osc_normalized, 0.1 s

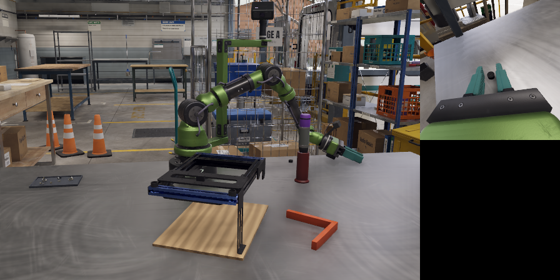R 426 488 18, 88 30 -38, 32 -95 0, 28. Camera 859 -1052 431, -58 78 -22, 80 60 0

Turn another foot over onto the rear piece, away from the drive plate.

[0.000, 0.000, 0.000, 0.000, 0.000, 0.000, 1.00]
